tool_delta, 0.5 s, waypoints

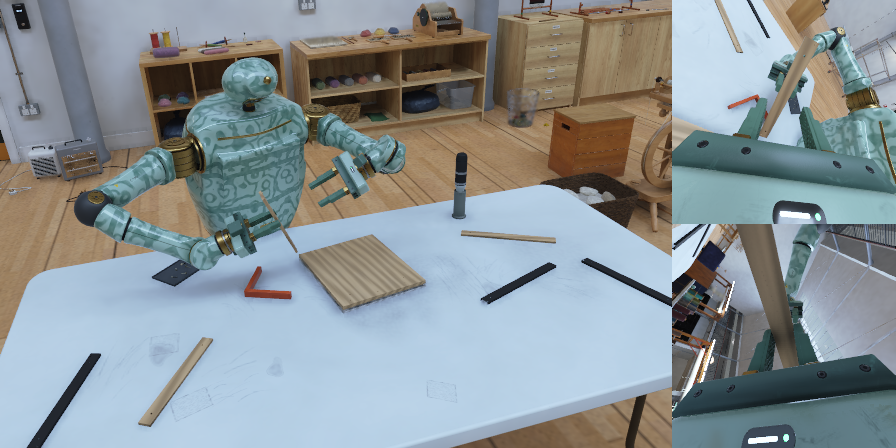R -200 668 1345, 92 -33 21, -34 -44 83, 27. L -78 605 1353, -89 42 -18, -42 -58 70, 47. Base. Camera 893, -2 46 89, 100 5 0

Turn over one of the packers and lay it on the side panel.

R511496516496489523473 L499499500500500500500 B500500500
